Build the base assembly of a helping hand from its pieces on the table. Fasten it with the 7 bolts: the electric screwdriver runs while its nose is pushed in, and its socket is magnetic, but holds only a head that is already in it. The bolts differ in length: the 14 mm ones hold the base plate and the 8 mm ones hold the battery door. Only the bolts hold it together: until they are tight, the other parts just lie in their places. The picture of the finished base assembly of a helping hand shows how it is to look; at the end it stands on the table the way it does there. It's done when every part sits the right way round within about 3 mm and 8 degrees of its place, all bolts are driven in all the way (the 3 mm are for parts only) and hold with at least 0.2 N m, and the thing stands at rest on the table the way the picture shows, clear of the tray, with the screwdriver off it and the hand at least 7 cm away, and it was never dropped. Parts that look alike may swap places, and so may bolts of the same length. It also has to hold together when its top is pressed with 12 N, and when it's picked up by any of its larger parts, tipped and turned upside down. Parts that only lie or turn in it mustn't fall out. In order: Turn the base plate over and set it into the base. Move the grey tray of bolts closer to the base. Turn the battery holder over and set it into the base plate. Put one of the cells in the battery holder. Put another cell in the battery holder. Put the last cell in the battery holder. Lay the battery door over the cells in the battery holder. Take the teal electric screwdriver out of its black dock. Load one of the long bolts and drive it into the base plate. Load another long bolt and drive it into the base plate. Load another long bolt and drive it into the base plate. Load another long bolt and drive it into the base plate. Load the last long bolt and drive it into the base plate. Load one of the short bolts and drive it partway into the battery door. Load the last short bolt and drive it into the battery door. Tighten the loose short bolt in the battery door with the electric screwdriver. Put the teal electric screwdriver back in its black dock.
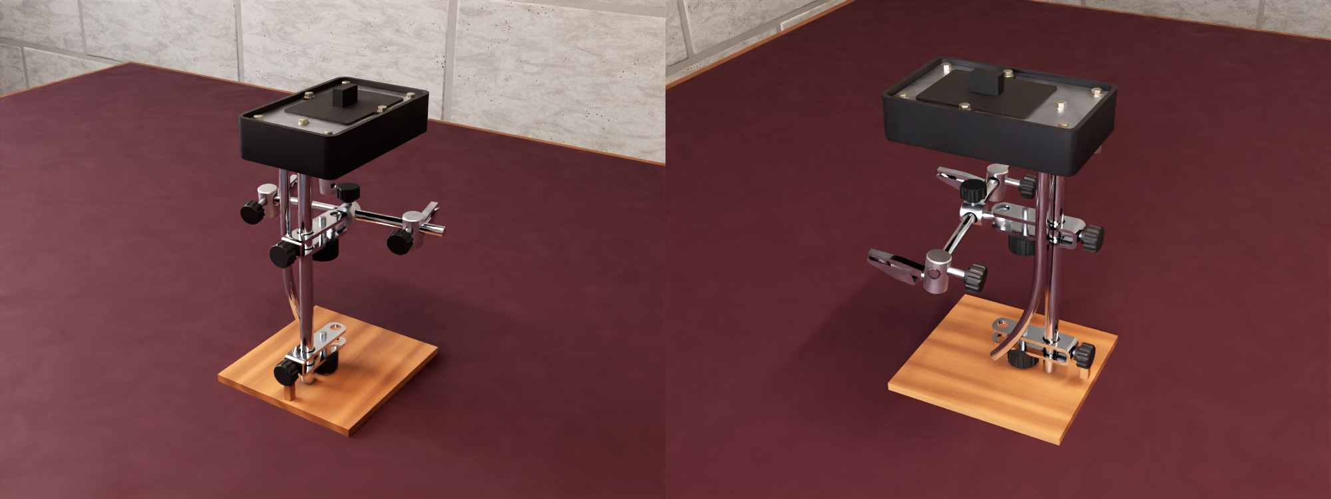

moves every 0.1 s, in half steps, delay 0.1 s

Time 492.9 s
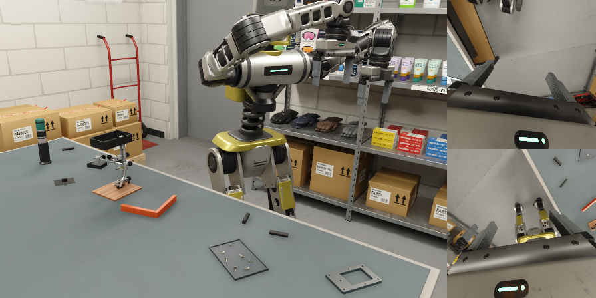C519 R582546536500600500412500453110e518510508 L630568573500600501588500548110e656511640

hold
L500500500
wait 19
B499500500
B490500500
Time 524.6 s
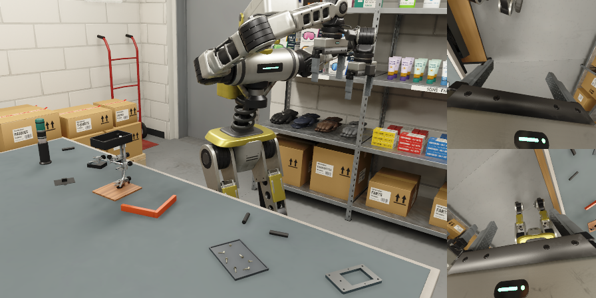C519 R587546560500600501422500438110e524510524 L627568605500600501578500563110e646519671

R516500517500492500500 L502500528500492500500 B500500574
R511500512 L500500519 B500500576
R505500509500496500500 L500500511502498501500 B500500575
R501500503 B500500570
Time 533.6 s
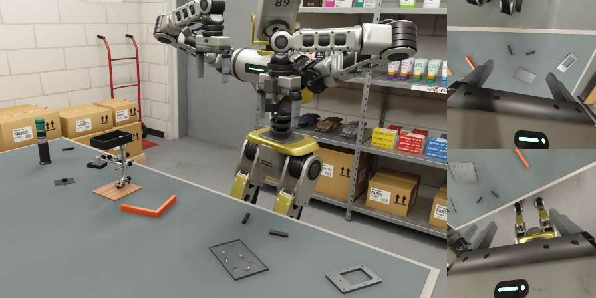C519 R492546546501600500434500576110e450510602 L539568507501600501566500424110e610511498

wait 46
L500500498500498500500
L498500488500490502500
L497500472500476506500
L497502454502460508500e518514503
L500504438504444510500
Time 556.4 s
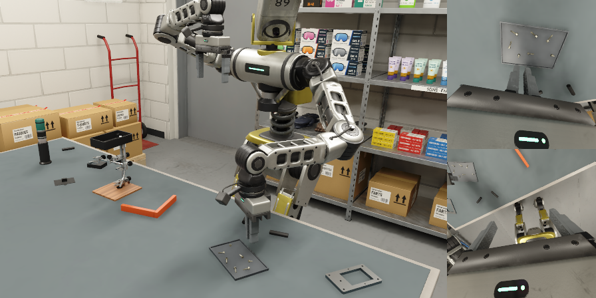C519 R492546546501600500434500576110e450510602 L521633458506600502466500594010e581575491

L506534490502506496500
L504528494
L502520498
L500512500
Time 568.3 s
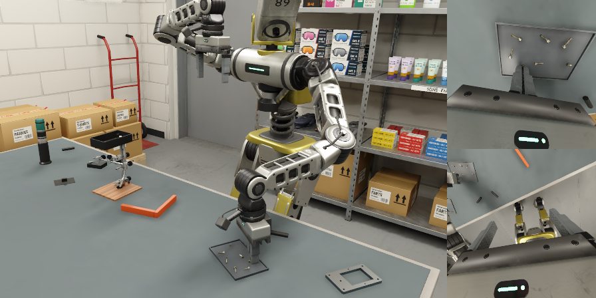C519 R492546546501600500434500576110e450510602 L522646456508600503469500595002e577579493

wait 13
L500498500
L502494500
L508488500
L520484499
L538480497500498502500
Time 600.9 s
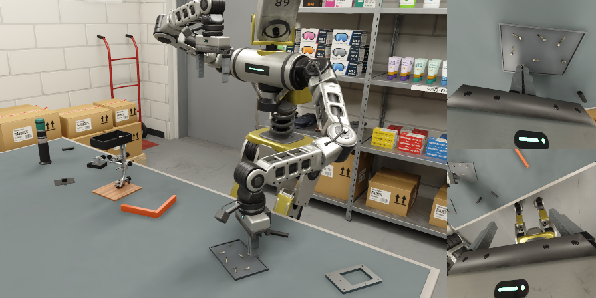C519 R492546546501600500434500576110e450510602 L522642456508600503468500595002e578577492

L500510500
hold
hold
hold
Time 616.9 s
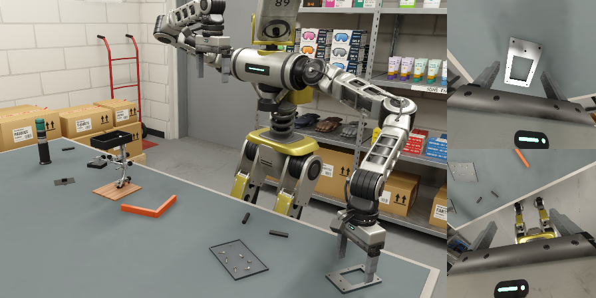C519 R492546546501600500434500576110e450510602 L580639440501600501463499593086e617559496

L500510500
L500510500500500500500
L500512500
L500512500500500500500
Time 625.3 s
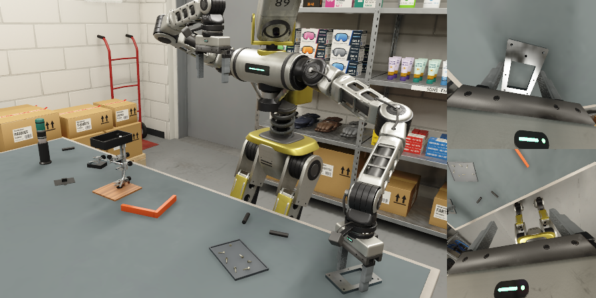C519 R492546546501600500434500576110e450510602 L580647440500600500462500592069e615563496

L500466498
L498464498
L500468498
L500478502
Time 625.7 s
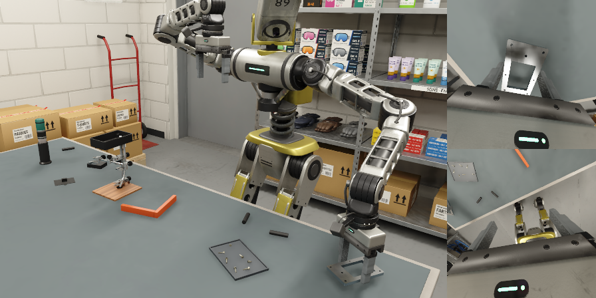C519 R492546546501600500434500576110e450510602 L580640440500600500462500592069e617560496

L500488500
hold
hold
hold
hold
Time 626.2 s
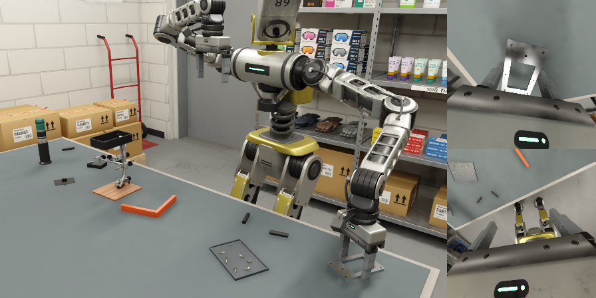C519 R492546546501600500434500576110e450510602 L580638440500600500462500592069e617558496

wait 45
E494499
E474498
E444497
E410496
E381495
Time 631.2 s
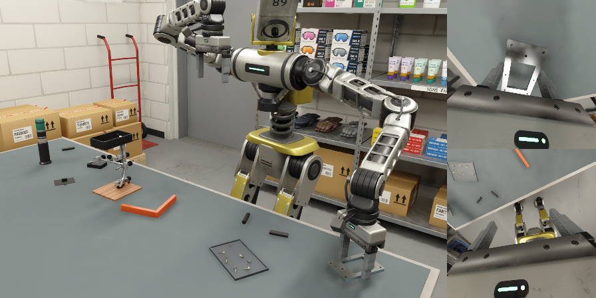C519 R492546546501600500434500576110e450510602 L580638440500600500462500592069e617558496

E361493
E355493
E362493
E381494
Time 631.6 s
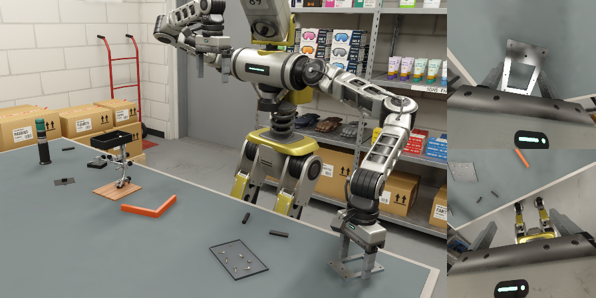C519 R492546546501600500434500576110e450510602 L580638440500600500462500592069e617558496

E412496
E448498
hold
hold
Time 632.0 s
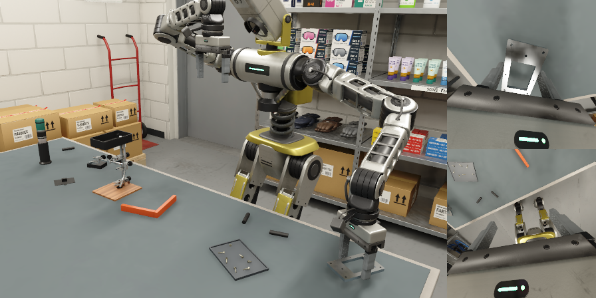C519 R492546546501600500434500576110e450510602 L580638440500600500462500592069e617558496

hold
hold
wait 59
L499496502
L498490503
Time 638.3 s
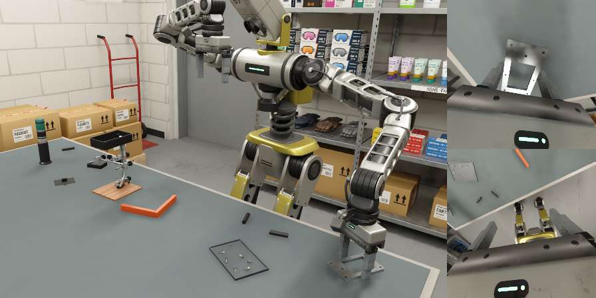C519 R492546546501600500434500576110e450510602 L580638440500600500462500592069e617558496

L493482508501500503500
L480472519506500506500
L464464532510502510500
L448458549517504514500
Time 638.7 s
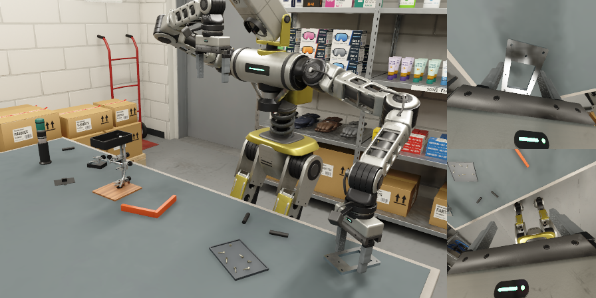C519 R492546546501600500434500576110e450510602 L577634443497600503462496592069e618556496

L436454561520504518500
L429454566522502519500
L428456567522502519500
L428454567522504522500
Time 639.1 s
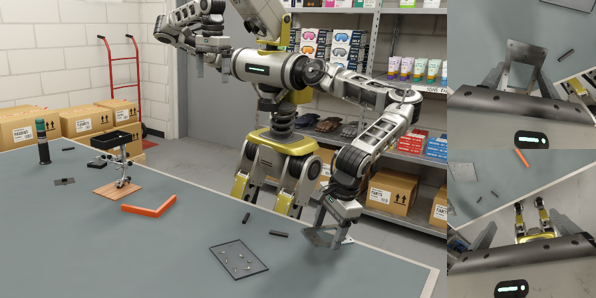C519 R492546546501600500434500576110e450510602 L563625456485597517466479592069e620553497

L429452566522504522500
L428454567521504521500
L428454567521504521500
L431452567522502522500
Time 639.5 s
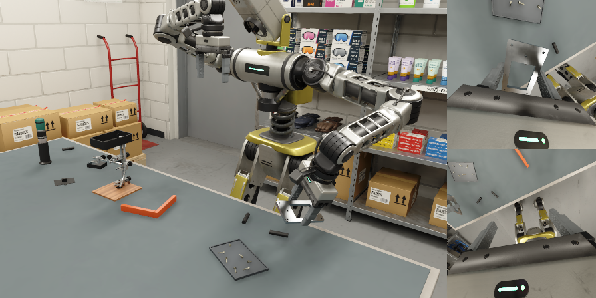C519 R492546546501600500434500576110e450510602 L548616470472590532473460588069e619552496

R499500502498500499460 L431450567522502522500
R495504502494498494460 L429450566521504521500
R487510502486494488460 L429450566521504521500
R478518502472488480460 L430450564521502521500
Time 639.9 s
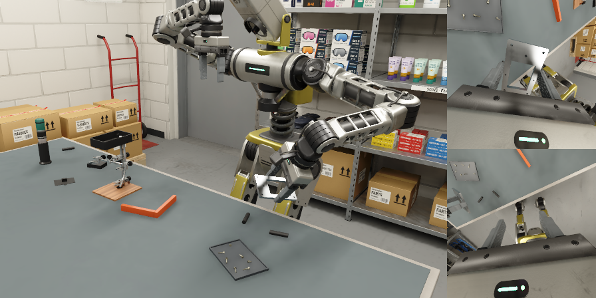C519 R491546547503600497434504575057e449511603 L533606484460579546482444581069e618555496

R470522504461484471464 L430450564520502522500
R463526505452482467500 L431450567521502523500
R459528504447480464500 L431450567522502522500
R458528506443480463500 L432450565521502521500
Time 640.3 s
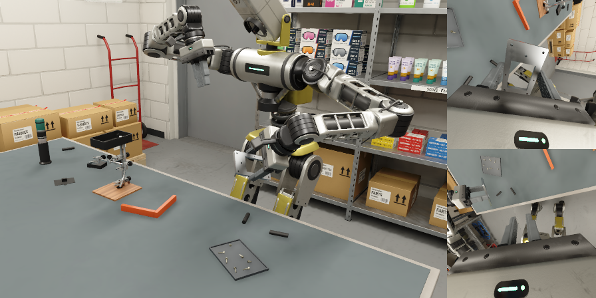C519 R485551547526592470430539560020e437525618 L519595498449564558494430571069e614560495

R458526509442480465500 L433450563520502522500
R457524511440484469500 L433450563520502522500
R456522510439486470500e513594612 L431450562520502522500
R453520510437488469500 L430450564520502522500
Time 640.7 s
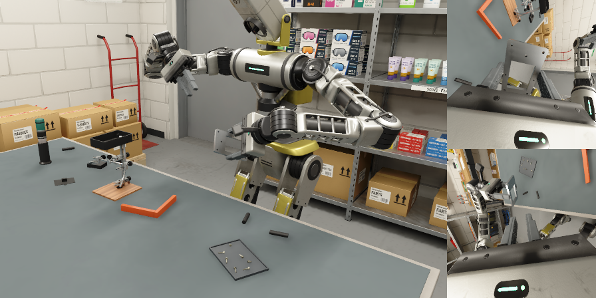C519 R476557549552562441439575525020e431549643 L504585512442546567506421561069e606568494

R456518510439490473500 L436454558520502522500
R466514508453494481500 L450464548515500518500
R477510503466496488500e526560519 L462472536511500513500
R486506501469496490500e540596490 L467474530510500510500
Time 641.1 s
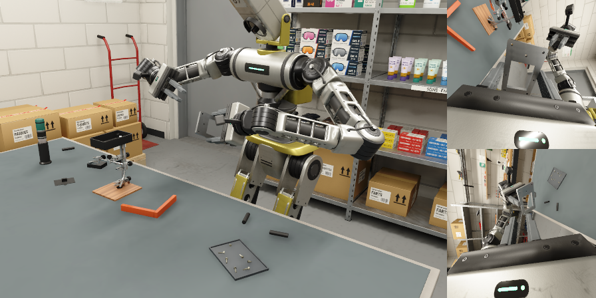C519 R467560551564526427453587490020e437566659 L492576523437529572518416550069e596576494

R486506501472496489500e566638459 L464472532511500513500
R489508496475498488500e589648431 L452464544514500517500
R494512490476500489500e599628413 L442456555517500519500
R505510482486502492500e570576432 L442456555517500519500
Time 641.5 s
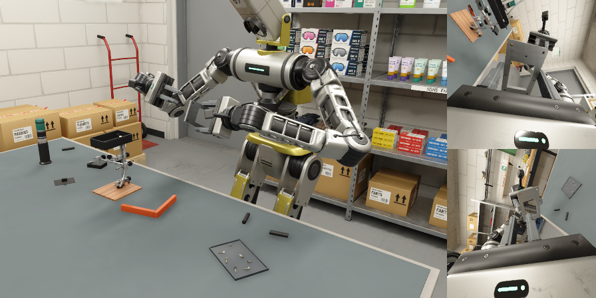C519 R465561551566505425460587470020e450590652 L482570532435516574527414543069e589581495

R514504478 L451460546515500518500
R517498482 L465470533511500513500
R511500488 L478482522507500508500
R506500494 L491492509
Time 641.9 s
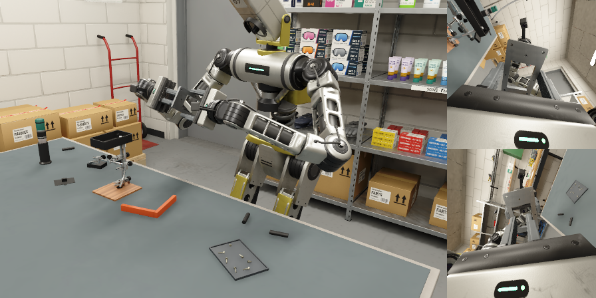C519 R467562547566500425462587467020e459600643 L473562541434502575537413534069e577587498

hold
hold
L500500500
L500500500502500501500
hold
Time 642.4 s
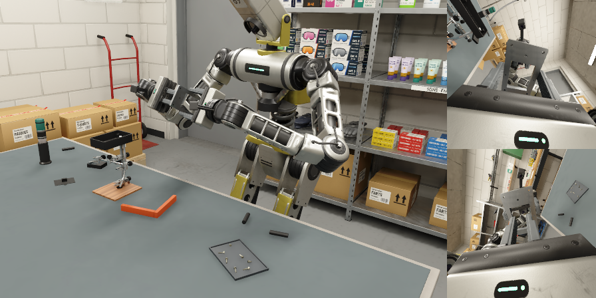C519 R467562547566500425462587467020e459600642 L472562541434501575537414534069e576588499

L500498500
hold
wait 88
R501500498
R505500496498500499500
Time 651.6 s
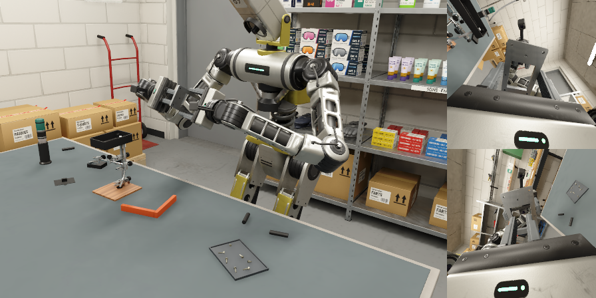C519 R467562547566501425462587467020e459600642 L472562541434500575538413533069e576588499

R507500492
R507500492
R507500492
R507500492
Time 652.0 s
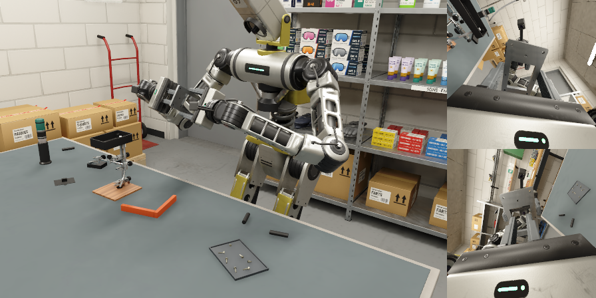C519 R468562545566500425462586467020e459601641 L472562541434500575538413533069e576588499

R508500493
R508500493497498501500
R507500492
R507500492
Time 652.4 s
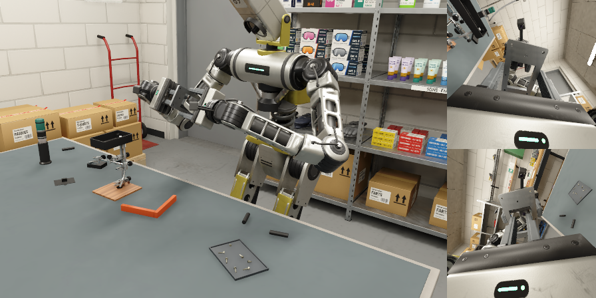C519 R470562544566499425462586466020e460601640 L472562541434500575538413533069e576588499

R507500492
R506500494
R506500494
R507500492
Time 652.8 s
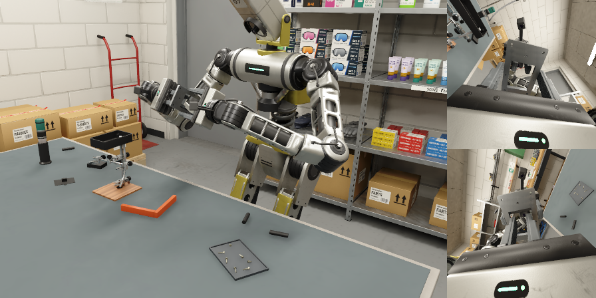C519 R471562542566499425462586465020e460601639 L472562541434500575538413533069e576588499

R507500492
R506500494
R506500494
R506500494
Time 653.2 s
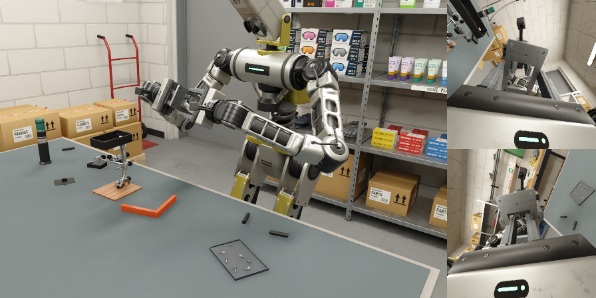C519 R472562540566499425462586465020e460601637 L472562541434500575538413533069e576588499

R506500494
hold
hold
hold
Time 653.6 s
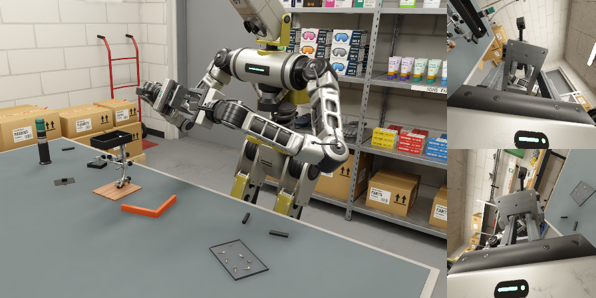C519 R473562539566499425462586465020e461601637 L472562541434500575538413533069e576588499

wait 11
R500500500500500500520
hold
hold
R500500500
hold
hold
hold
hold
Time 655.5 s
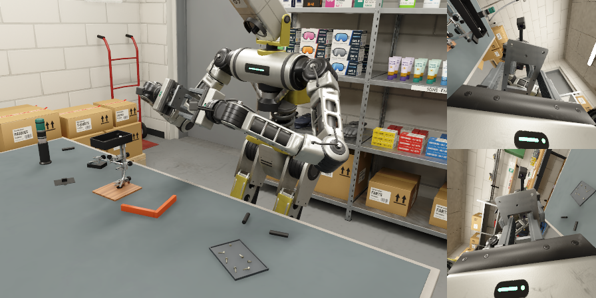C519 R473562540566499425462586465026e461601637 L472562541434500575538413533069e576588499

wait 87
L500500500500500500517
hold
hold
hold
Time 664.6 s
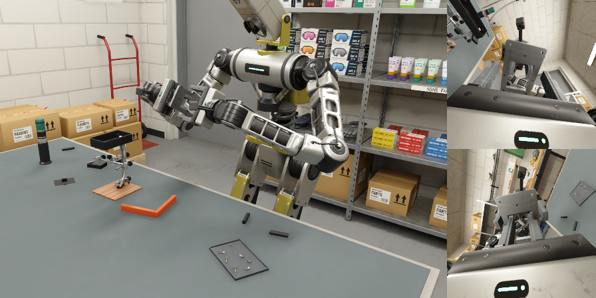C519 R473562539566499425462586466026e461601637 L472562541434500575538414533086e576588499

L503500499
L505500496
L510500490
L518502480
L524502474
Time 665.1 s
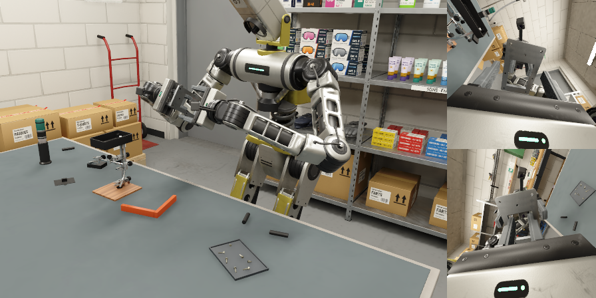C519 R473562539566499425462586466026e460601637 L474562539434500575538413533086e577588499

L525500471
L522500473
L516500479
L511500488
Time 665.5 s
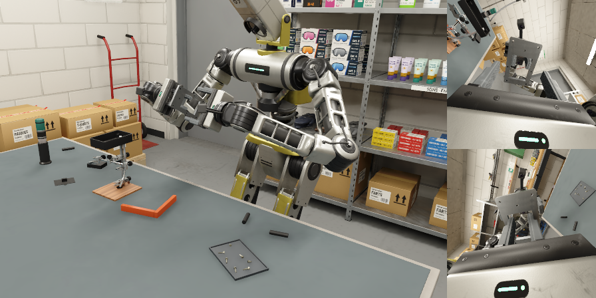C519 R473562539566499425462586466026e460601637 L479562534434500575538413533086e582587498

hold
hold
L500500500
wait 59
R498498503501500498500 L505500496
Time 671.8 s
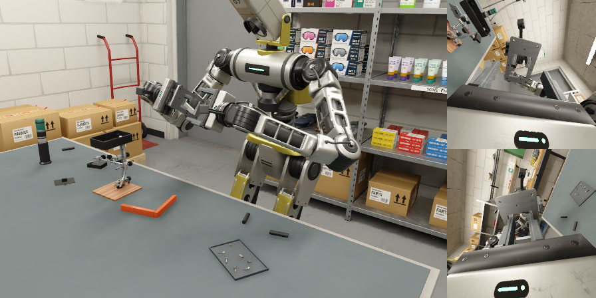C519 R473562539566499425462586466026e460601637 L480562533434500575538413533086e583587498

R494500506504502497500 L511502488498500499524
R487504507514502492500 L519510474491500500500
R480506507526502487500 L524522461481502501500
R474510506543504480500 L527540447466504499500
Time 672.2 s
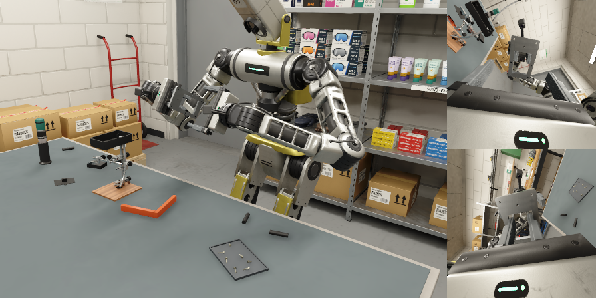C519 R471563541566502425466590472026e460601638 L482563529434504575538415537110e585586498

R472516505555506476500 L528554438455504498500
R470520504563510473500 L530566434446508498500
R469520503565514470500 L528572433440512496500
R469518503565518470500 L527572430438514495500
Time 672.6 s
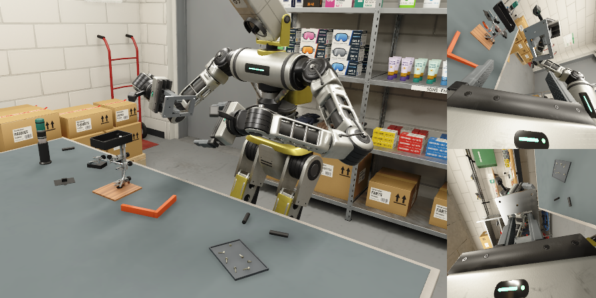C519 R465566542563522426482597514026e451593641 L489576516438530572539432562110e589580495

R467518502565522470500 L527572428441516495500
R467518502566526473500 L529574427442520493500
R467520502565528474500 L529574427442524493500
R469518503562532475500 L532572426443528491500
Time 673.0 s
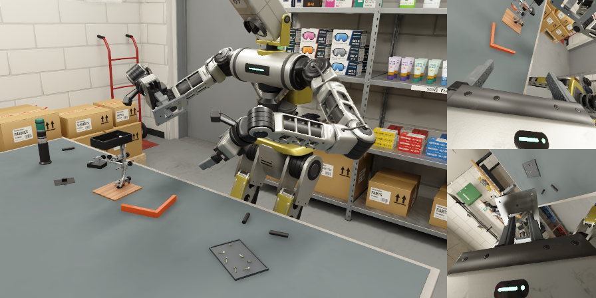C519 R458571542558544432508580559026e443583641 L495591500448561560547462580110e589575492

R468518505559536476500 L530570425445528488500
R468518505558540478500e484468484 L530568425448530487500
R468518505557542479500 L530566425449534485500
R469516503555546483500 L533566424451536482500
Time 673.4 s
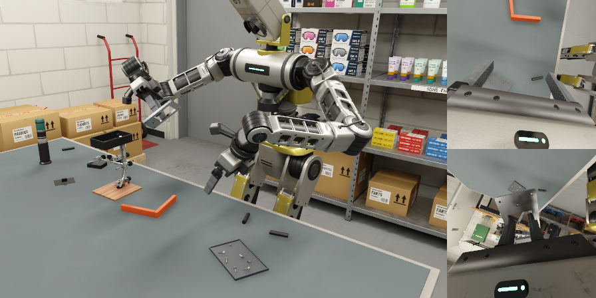C519 R451575543550564441539544581027e439575638 L501606484466585540563489577110e586571490

R468516505554548485500 L533566424452536480500
R468516505552552485500 L534566427457536478500
R468518505550554489500 L531564428460536478500
R467516507549556491500 L527560439466530479500
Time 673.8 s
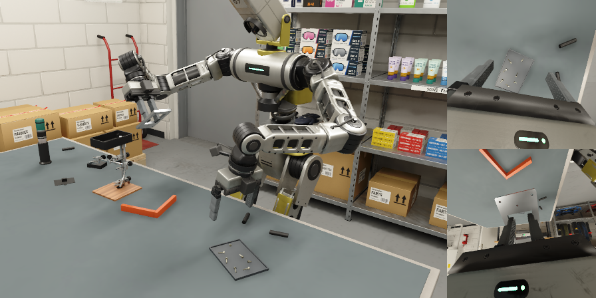C519 R445579544539580454570507571027e436568633 L508620468488598516581500559110e582570489

R467514507545558493500 L519556453473524483500
R467514507543560497500 L511548472484516489500
R467514507542562498500 L505538487491508495500
R467514507538564501500 L502528497
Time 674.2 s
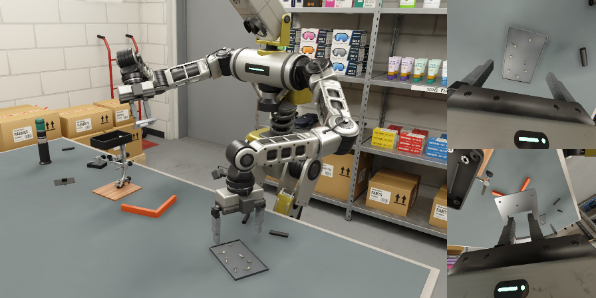C519 R437583545525592469593485533027e435562628 L512631459500600501589500545110e577571489

R467514507537566504500 L500520500
R465512506533566507500e499468477
R465510506531566510500e499460477
R467510507528562511500e500460479 L500500500
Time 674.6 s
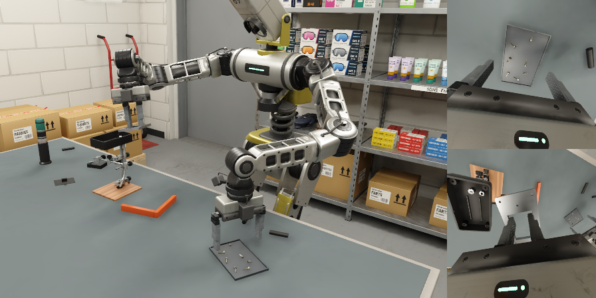C519 R430586546511598486597487482027e435556622 L512635459500600500589500545110e577572490

R472510505524554511500
R479506504516542509500
R487502502510526508500e501486489
R495500502504514505500
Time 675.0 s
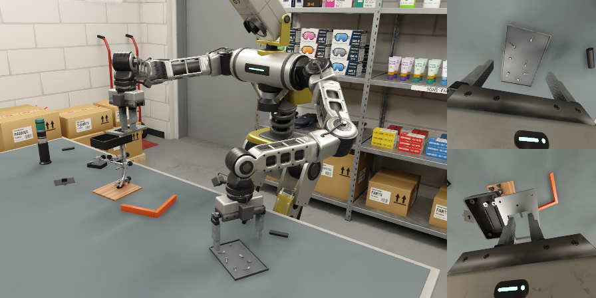C519 R424588547501600499585499447027e435551617 L512635459500600500589500545110e577572490

hold
hold
hold
hold
hold
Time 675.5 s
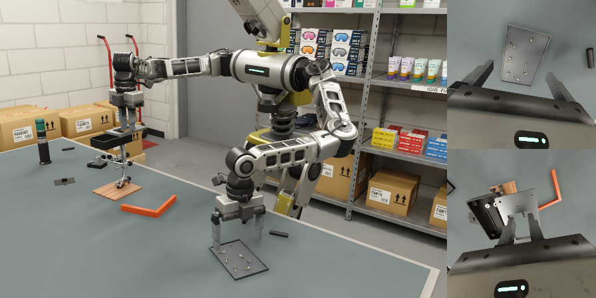C519 R424588547499600500583500444027e435549617 L512635459500600500589500545110e577573489

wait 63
R498498503
R492500507499500497500
R484500512500500496500
R473502519499500493500
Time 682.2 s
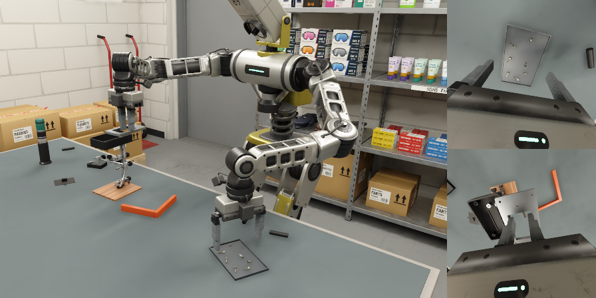C519 R423588548501600500583499444027e435549618 L512635459500600500589500545110e577573489

R465504526498498492500
R460506530499498490500
R460504530499500490500
R461504529499500490500
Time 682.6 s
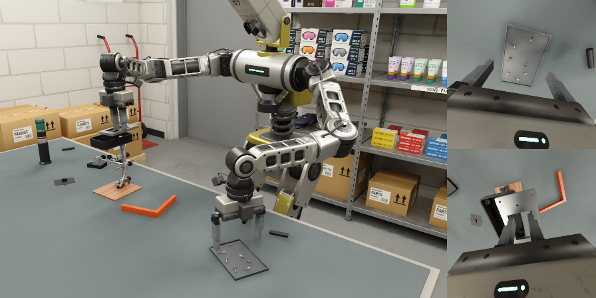C519 R415590554507600499583494445027e434550621 L512635459500600500589500545110e577573489

R466506524498500492500
R477510517498500495500
R488512509
R495508502
